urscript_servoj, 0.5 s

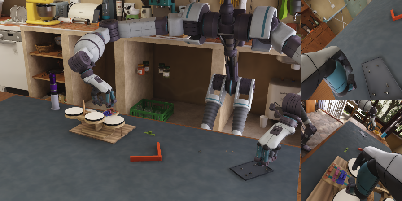R joints 103 71 -84 88 122 -71 -79, 674 -440 877, 0 0 -100, 5 100 0, 12, tips 24 35 134, 26 81 135, 9 54 92. L joints 72 59 -46 96 66 -56 3, 781 362 830, 0 0 -100, -91 42 0, 0, tips 24 -44 134, 27 -72 136, 9 -54 93. Torso joints 418. Base. Camera 2017 472 1547, -84 -41 -37, -44 90 0
servoj([1.8061, 1.2310, -1.4731, 1.5293, 2.1278, -1.2402, -1.3838]) # right
rq_move(229) # right
set_thumb([0.024, 0.035, 0.134]) # right
set_index([0.026, 0.081, 0.135]) # right
set_middle([0.009, 0.054, 0.092]) # right
servoj([1.2540, 1.0239, -0.8083, 1.6777, 1.1537, -0.9852, 0.0548]) # left
rq_move(255) # left
set_thumb([0.024, -0.044, 0.134]) # left
set_index([0.027, -0.072, 0.136]) # left
set_middle([0.009, -0.054, 0.093]) # left
set_torso([0.418])
set_base([0.000, 0.000, 0.0000])

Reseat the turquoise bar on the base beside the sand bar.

servoj([1.7507, 1.2975, -1.4711, 1.6274, 2.1216, -1.1803, -1.3860]) # right
set_thumb([0.025, 0.035, 0.134]) # right
set_base([0.000, 0.000, 0.0003])
